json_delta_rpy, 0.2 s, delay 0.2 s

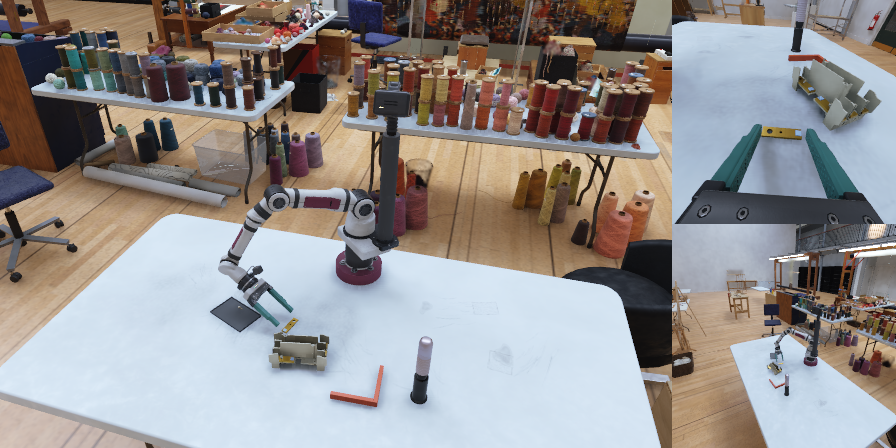R 356 118 35, -43 75 -49, 87 50 0, 64. Camera 774 1251 1174, -40 -73 -55, -88 48 0

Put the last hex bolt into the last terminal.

{"arm": {"position": {"x": 26.5, "y": -35.5, "z": 2.2}, "rotation": {"roll": -4.7, "pitch": -2.4, "yaw": -1.4}, "grip": 0.16}}
